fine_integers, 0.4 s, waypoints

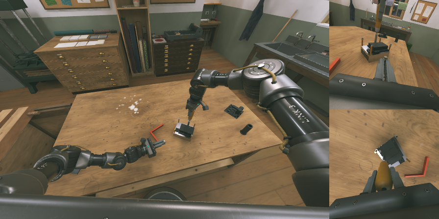R 621 -166 215, 1 0 -100, -74 67 0, 34. L 451 24 108, 47 -87 -15, -88 -47 0, 4. Base. Camera 129 3 803, 66 2 -75, 3 -100 0
62126,-16590,21545,-12768,28612,14,3403,45069,2378,10805,16996,-10165,14554,390,0,0,0

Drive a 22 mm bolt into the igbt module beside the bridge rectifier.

62124,-16597,21677,-12754,28600,27,0,45089,2355,10824,16996,-10165,14553,0,1,2,0
